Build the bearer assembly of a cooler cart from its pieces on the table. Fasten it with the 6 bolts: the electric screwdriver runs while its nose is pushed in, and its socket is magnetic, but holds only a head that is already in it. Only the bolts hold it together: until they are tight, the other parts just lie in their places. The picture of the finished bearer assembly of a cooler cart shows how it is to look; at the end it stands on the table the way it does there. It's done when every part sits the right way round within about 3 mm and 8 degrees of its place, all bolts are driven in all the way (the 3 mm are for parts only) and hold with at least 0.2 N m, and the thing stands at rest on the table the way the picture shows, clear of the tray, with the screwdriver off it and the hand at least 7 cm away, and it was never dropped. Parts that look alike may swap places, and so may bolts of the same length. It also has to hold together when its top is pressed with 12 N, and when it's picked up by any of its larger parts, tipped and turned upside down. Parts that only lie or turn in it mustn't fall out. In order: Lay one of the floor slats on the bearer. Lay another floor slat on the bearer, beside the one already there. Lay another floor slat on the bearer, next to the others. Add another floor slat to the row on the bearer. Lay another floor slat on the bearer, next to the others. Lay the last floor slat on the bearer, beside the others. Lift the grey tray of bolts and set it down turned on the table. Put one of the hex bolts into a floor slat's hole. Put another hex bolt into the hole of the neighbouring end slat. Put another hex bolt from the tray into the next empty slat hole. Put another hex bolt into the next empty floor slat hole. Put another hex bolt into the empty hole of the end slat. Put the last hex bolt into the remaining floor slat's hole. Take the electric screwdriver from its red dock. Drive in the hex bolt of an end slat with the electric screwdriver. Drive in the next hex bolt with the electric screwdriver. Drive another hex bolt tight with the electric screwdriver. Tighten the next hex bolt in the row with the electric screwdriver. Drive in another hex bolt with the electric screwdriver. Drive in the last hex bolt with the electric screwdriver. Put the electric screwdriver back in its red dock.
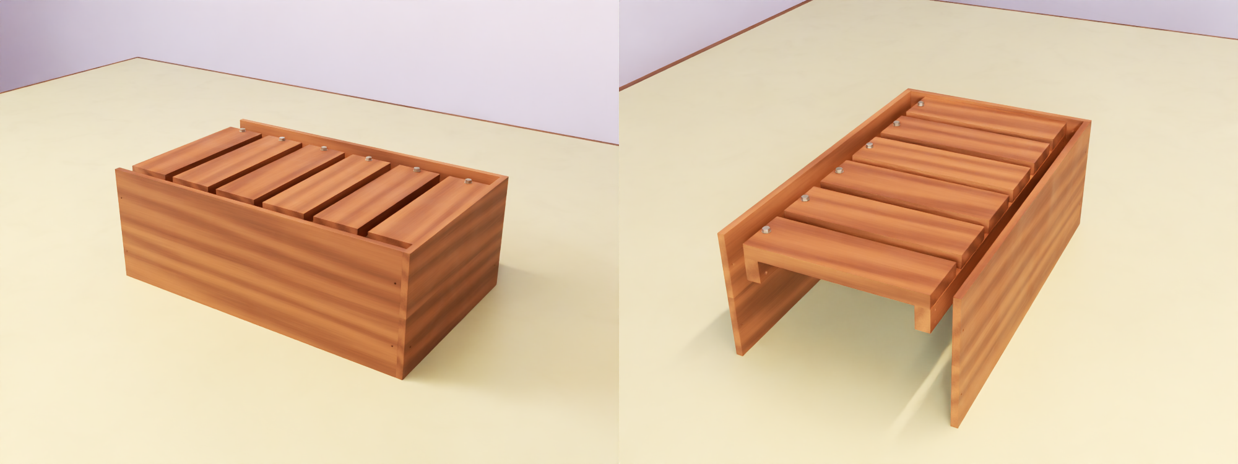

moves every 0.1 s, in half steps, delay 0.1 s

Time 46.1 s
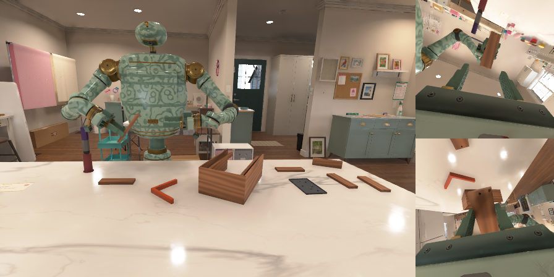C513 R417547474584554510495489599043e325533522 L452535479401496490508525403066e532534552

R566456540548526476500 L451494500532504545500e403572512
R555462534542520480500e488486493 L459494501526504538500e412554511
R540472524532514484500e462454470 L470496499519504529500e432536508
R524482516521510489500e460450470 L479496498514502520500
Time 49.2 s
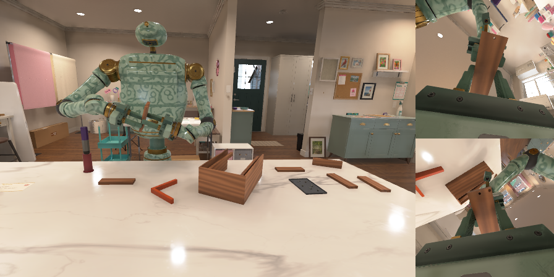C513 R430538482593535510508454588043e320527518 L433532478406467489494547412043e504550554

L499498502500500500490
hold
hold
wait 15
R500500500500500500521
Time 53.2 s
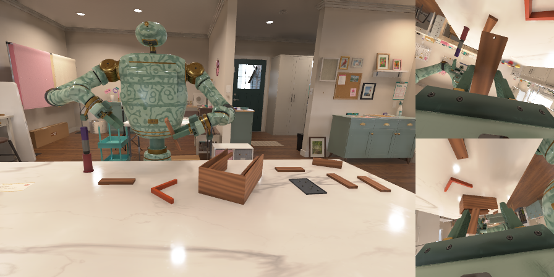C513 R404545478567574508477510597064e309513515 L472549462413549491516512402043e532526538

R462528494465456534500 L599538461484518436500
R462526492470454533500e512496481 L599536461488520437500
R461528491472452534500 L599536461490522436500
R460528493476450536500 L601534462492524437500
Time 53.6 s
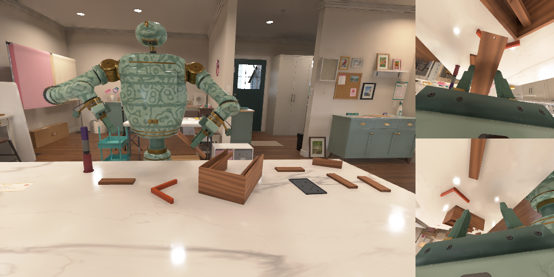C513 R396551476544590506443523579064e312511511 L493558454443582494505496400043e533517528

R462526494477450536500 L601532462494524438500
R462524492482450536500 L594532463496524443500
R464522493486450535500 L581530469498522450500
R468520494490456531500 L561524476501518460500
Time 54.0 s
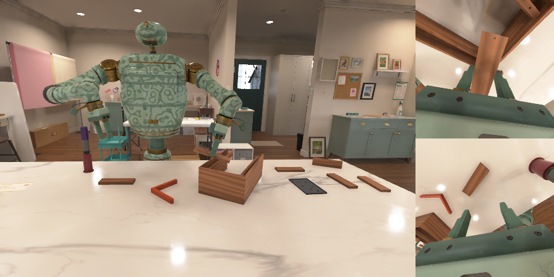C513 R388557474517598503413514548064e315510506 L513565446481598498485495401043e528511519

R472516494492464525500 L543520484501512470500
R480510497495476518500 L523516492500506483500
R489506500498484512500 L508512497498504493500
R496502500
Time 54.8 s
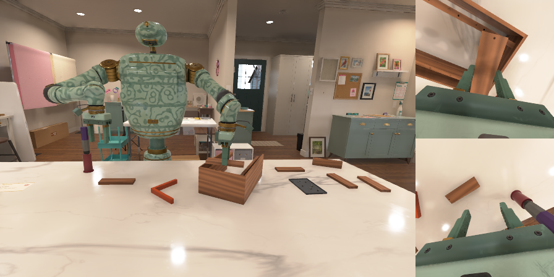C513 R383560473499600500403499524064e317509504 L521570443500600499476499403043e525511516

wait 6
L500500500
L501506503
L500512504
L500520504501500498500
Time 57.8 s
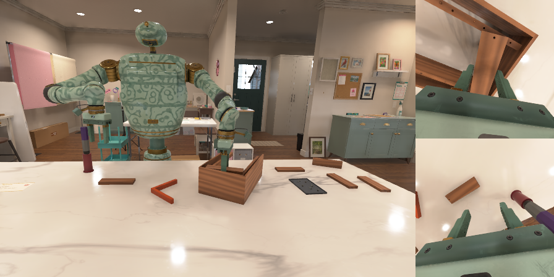C513 R383560473499600500403499524064e317509504 L521577443501600499476500403048e522513515

L500498500497500501500
L500496500492500503500
L499496502483500504500
L499492502474500505500
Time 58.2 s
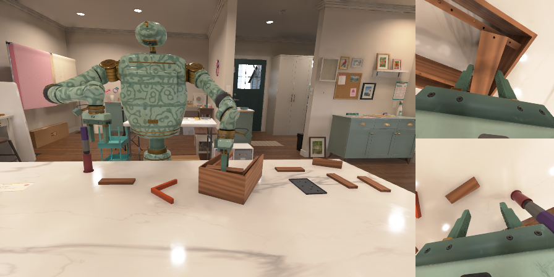C513 R383560473499600500403499524064e317509504 L521577443499600491476491403048e526514519

L499490502469500507500
L500490500467502509500
L498490499471506508500
L498492495481510505500
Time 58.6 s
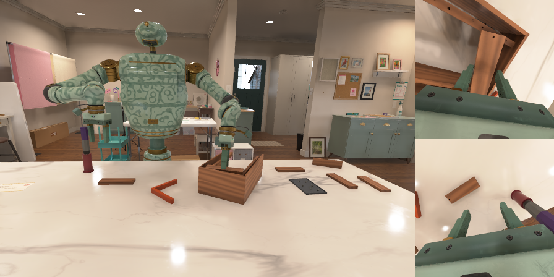C513 R383560473499600500403499524064e317509504 L521574443494596471475471408048e535518530

L497496492492512503500
L497498490497516501500
L497500490500518500500
L497500490500516500500
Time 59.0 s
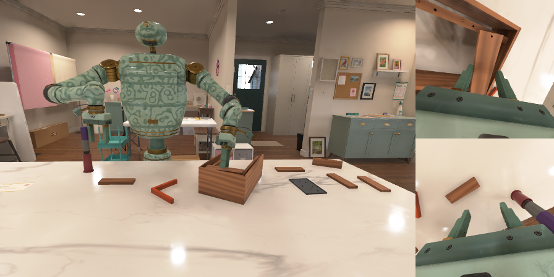C513 R383560473499600500403499524064e317509504 L520574441489594469466467412048e534518530

L497500490500514500500
L497500492500512500500
L498502495500508500500
L500502496
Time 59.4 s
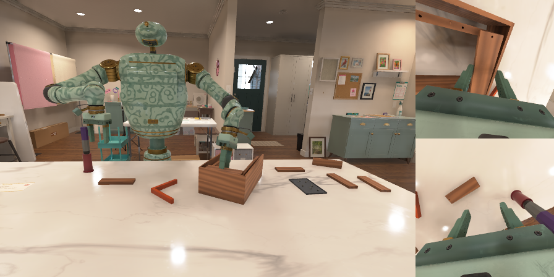C513 R383560473499600500403499524064e317509504 L520575439487594470458467415048e533518528

L499504497
L499504497
L498502499
L499496502
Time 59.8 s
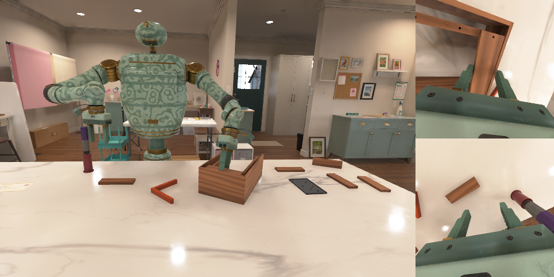C513 R383560473499600500403499524064e317509504 L520575439487594470458467415048e532518527

L499490502
L501474503
L501460503
L501458503
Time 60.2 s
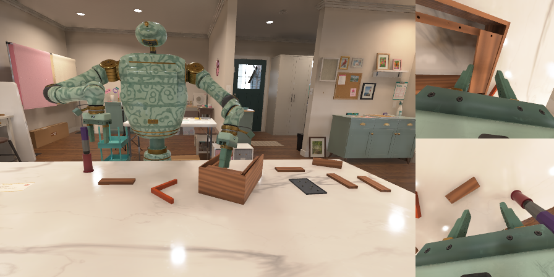C513 R383560473499600500403499524064e317509504 L520569439487594470458467415048e534516528

L499468502
L500482500
hold
hold
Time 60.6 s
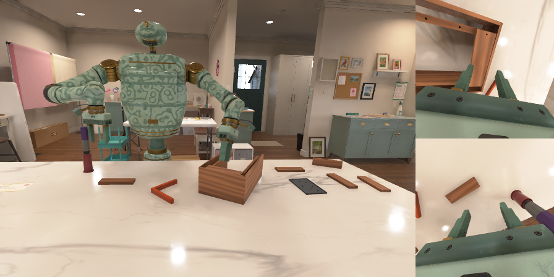C513 R383560473499600500403499524064e317509504 L520566439487594470458467415048e535515527

hold
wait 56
R498502499500506500500 L499494502500502500500
R495506496498512499512 L498490506501502498500
R488512491498522499500 L496482516503506497500
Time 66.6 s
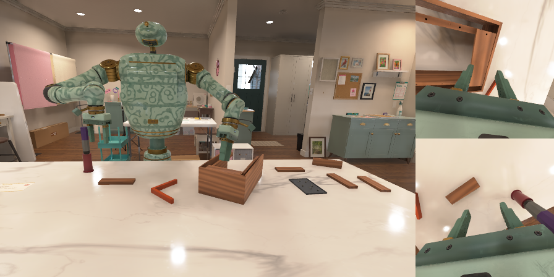C513 R382561473499600500404499528076e317509505 L520565439487595470457467416048e535514528

R484518487500534500500 L495474528504510495500
R477526482500546500500e496512511 L492464542505518491500
R474530479500556500500 L488460558509524488500
R473534477500560500500 L485454567511528487500
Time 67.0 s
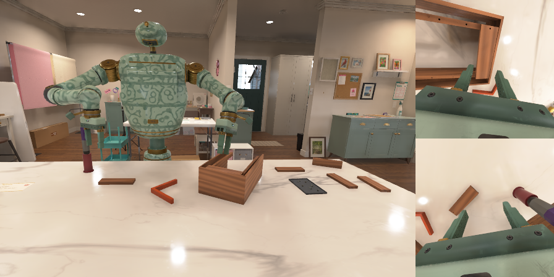C513 R378566469499600500418499557076e316511507 L518559448489596475445474421048e540512532

R471536476500562500500 L484454573513532488500
R471536474498562499500 L485454578515534489500
R471534474498562499500 L484454580515534489500
R471532476500560500500 L484454580515534489500
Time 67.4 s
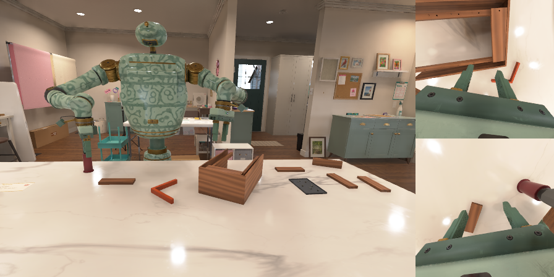C513 R372574463500600501452499588076e315513508 L515549464494599486426486434048e547505537

R473532477500556500500 L487454579516534491500
R477530481498548499500 L489458568516530493500
R482528485497538501500 L490466558513526494500
R489520489499524502500 L492476544510518495500
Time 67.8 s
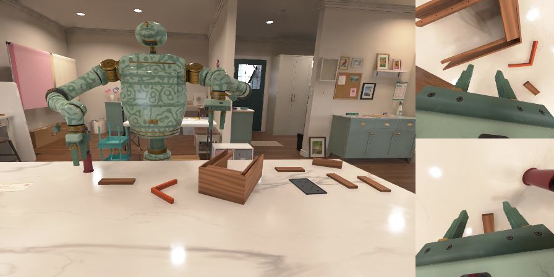C513 R366581459500600501487499599076e316514509 L512540479498600496413496452048e552498541

R495512496500514500500 L493484529508512497500
R496506499 L496490516
hold
hold
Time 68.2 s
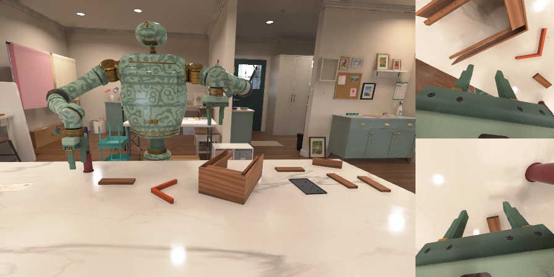C513 R366583458500600501493499600076e316515509 L511538483500600499410499456048e552496542

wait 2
B500502500
B500509500
L502500501 B500521500
B500533500
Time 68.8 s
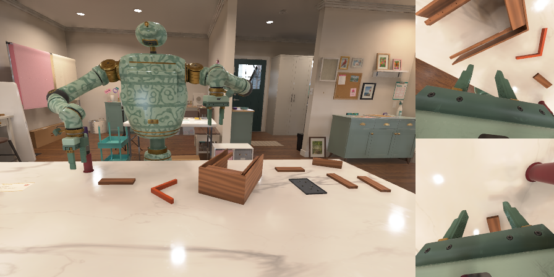C513 R368583458500600501493499600076e320515510 L513538483500600499410500456048e557496542

B500541500
B500546500
B500549499
B500546499
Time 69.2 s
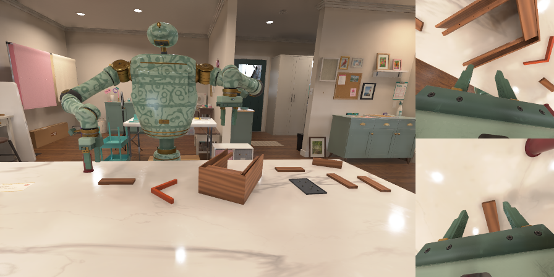C513 R389583460500600501493499600076e339515512 L534538485500600499410499456048e575496544

R500500500 B500541500
B500533500
B500521500
hold
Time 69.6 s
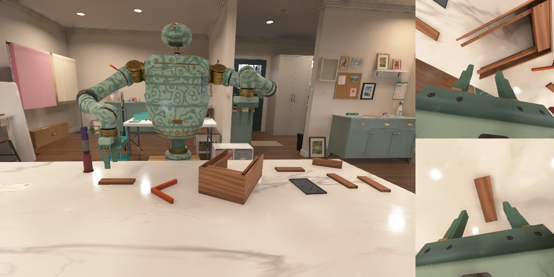C513 R402582462499600501493499600076e353515513 L548538487499600499410499456048e589496545

hold
hold
hold
hold
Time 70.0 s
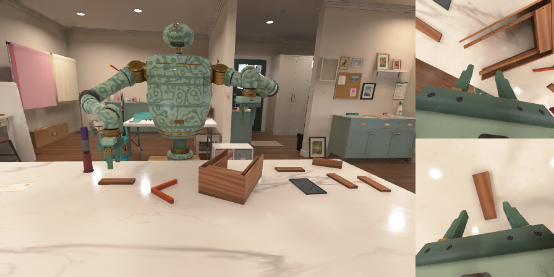C513 R403583462500600501493499600076e353515513 L548538487500600499410499456048e590496545

hold
hold
hold
hold
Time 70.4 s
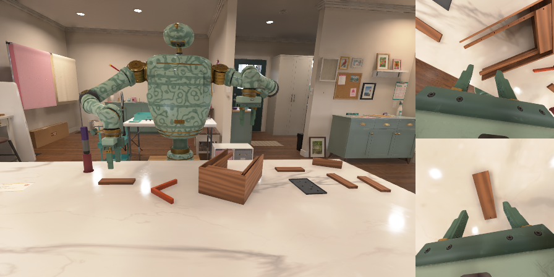C513 R403583462500600501493499600076e353515513 L548538487500600499410499456048e590496545

hold
hold
hold
hold
hold
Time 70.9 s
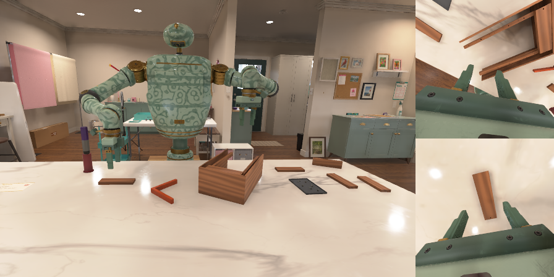C513 R403583462500600501493499600076e353515513 L548538487499600499410499456048e590496545

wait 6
R500500500500498500500
R500500500500492500500
R499500502500484500494
R499502502500472500500
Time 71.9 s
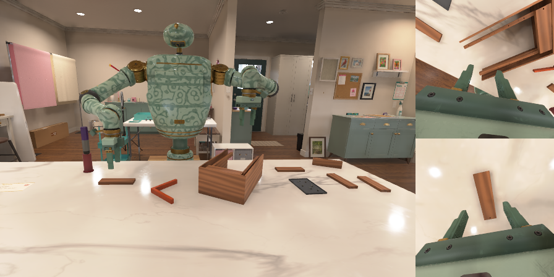C513 R403583462500600501487499599069e353515513 L548538487499600499410499456048e590496545

R502504501500460500500
R502506501500448500500
R501506503500438500500
R499506502500436500500
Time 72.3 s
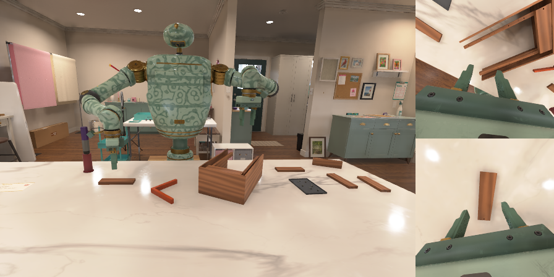C513 R403584462499600501452499588070e354516514 L548538487499600499410499456048e590496545

R499506502500434500500
R502506501500434500500
R502506501500432500500
R501508503500434500500
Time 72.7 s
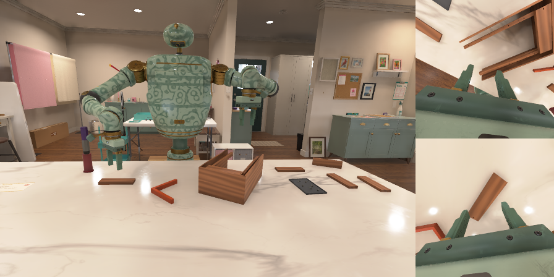C513 R403586462499600501416499555070e354516514 L548538487499600499410499456048e590496545

R501508503500434500500
R501506503500434500500
R502506501501434498500
R502508501501434498500
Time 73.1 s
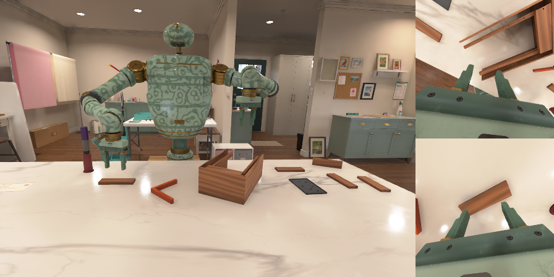C513 R403587463499600501400499508070e355517514 L548538487499600499410499456048e590496545

R500508500500434500500
R499506502500432500500
R501506503500432500500
R501506503498434499500
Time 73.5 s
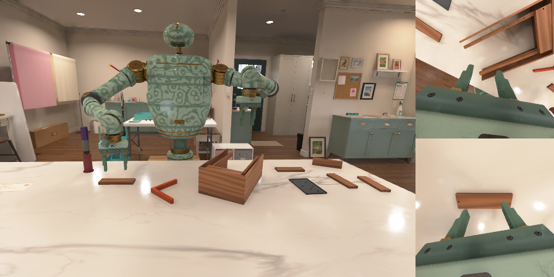C513 R403589463499600500409500459070e355518514 L548538487499600499410499456048e590496545

R499506502498434499500
R499506502500434500500
R499506502500434500500
R502506501500434500500
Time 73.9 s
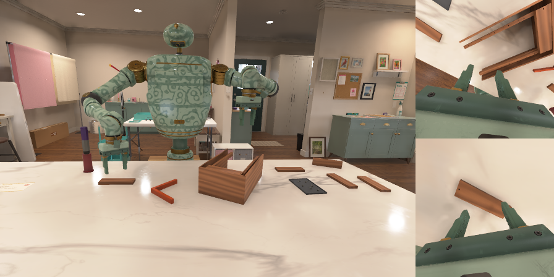C513 R403591463500600500439500421070e355518514 L548538487499600499410499456048e590496545

R500508500500434500500
R500508500500436500500
R499510502500440500500
R501516503500448500500
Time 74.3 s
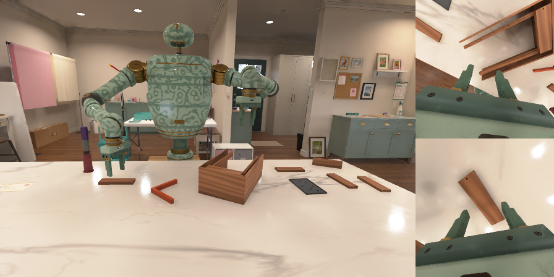C513 R403593463500600500482500402070e356519514 L548538487499600499410499456048e590496545

R501522503498458499500
R500528500498472499500
R500532500500484500500
R500530500499492502500
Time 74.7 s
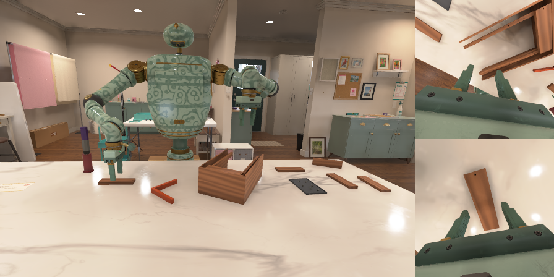C513 R403599463500600500505500400070e358521514 L548538487500600499410499456048e590496545

R500524500
R502518501
R500510500
R499504502
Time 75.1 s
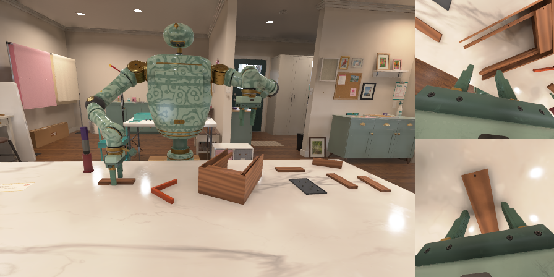C513 R403603463499600500506500400070e360523515 L548538487499600499410499456048e590496545

R499500502500500500460
R500500500500500500460
R500500500500500500460
R499500502501500498460
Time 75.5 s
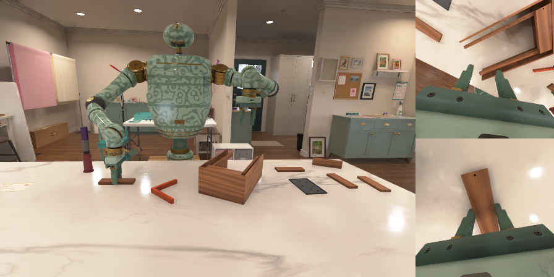C513 R403603463499600500506500400043e360523515 L548538487499600499410499456048e590496545

R499498502500500500490
R499492502500500500490
R500482500500500500490
R500468500
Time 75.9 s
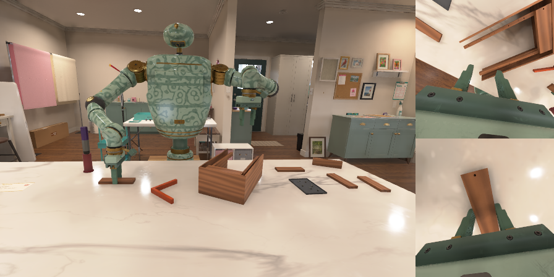C513 R403601463499600500506500400043e359522515 L548538487499600499410499456048e590496545

R500456500
R500452500
R499456502
R500466500
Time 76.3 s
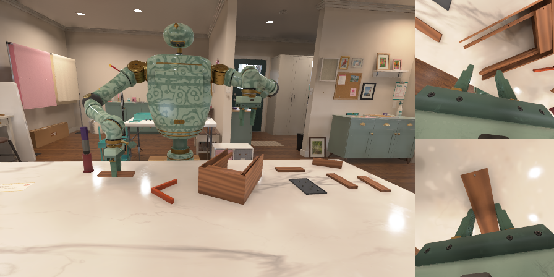C513 R403592464500600499506499400043e356518514 L548538487499600499410499456048e590496545

R500478500
hold
R499496502
hold
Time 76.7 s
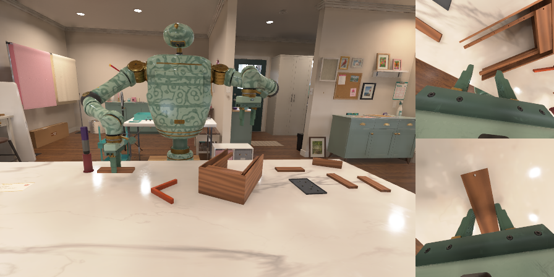C513 R403589463499600500506500400043e355517514 L548538487499600499410499456048e590496545

hold
R500500500
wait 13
R500496500
R501490498
R502480494500504500500
R503468486500510500500
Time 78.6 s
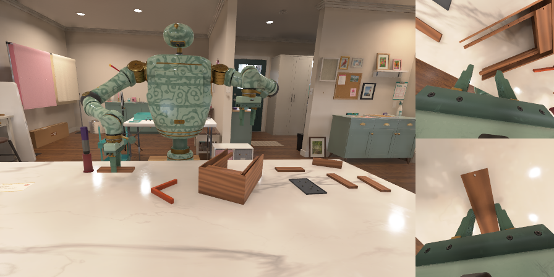C513 R403588463499600500506500400043e355516513 L548538487499600499410499456048e590496545

R508454475500514500500
R512442464500520500500
R515436455500526500500
R518432449500530500500
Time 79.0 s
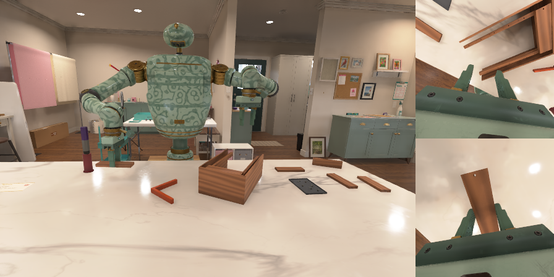C513 R405578457499600500493500400043e357512508 L548538487500600499410499456048e590496545

R518432447500530500500
R518436447500528500500
R516444453500526500500
R512456464500522500500
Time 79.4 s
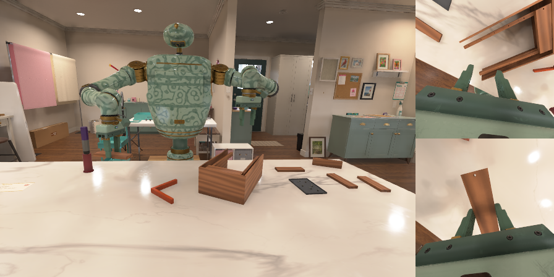C513 R409564446500600500472500404043e364506500 L548538487500600499410499456048e589496545

R508472475498514499500
R503486486497508501500
R502494494
R503498499500502500500
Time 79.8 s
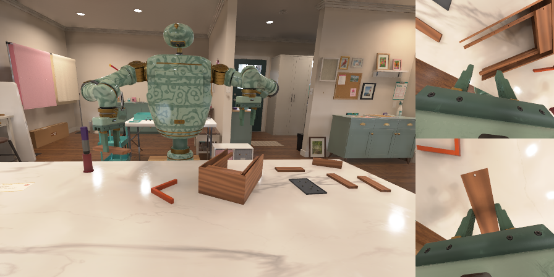C513 R411559441499600499463499407043e367503498 L548538487500600499410499456048e589496545

hold
hold
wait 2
B500503500
B500508500
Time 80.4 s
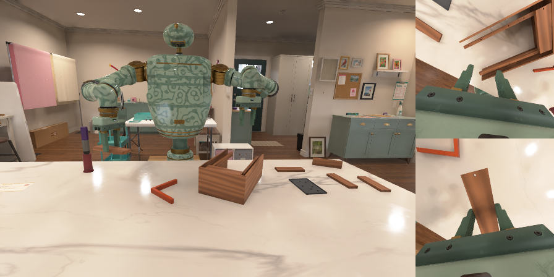C513 R411559441499600499462499407043e367503498 L549538487500600499410499456048e590496545

B500515500
B500521500
B500527500
B500533500
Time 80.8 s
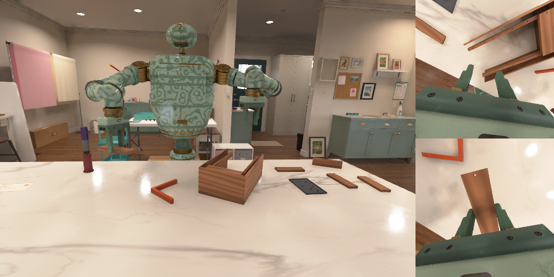C513 R420559442499600500462499407043e376503498 L557538488500600499410499456048e598496546

B500538500
B500544500
B500547500
B500552500
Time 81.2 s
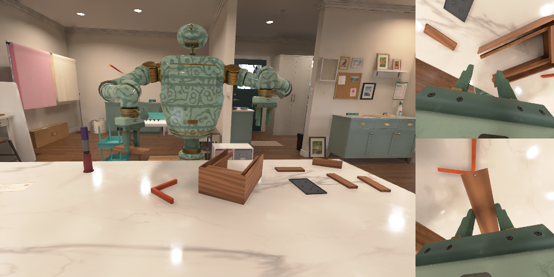C513 R435559443499600500462499407043e394503500 L573538489500600499410499456048e616496548

B500555500
B500557500
B500558500
B500560500
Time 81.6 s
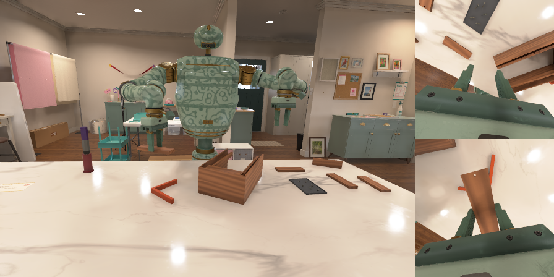C513 R459559446499600500462499407043e418503503 L596538492500600499410499456048e641496551

B500560500
B500559500
B500559500
B500557500
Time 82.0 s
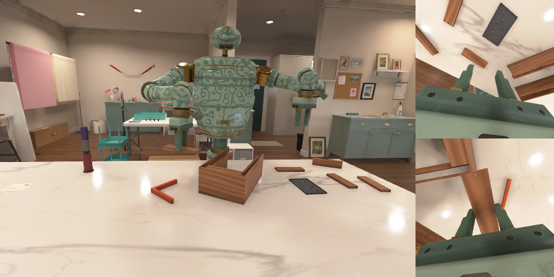C513 R484559448499600499462499407043e443503506 L622538495499600499410499456048e666496554

B500554500
B500550500
B500547500
B500542500
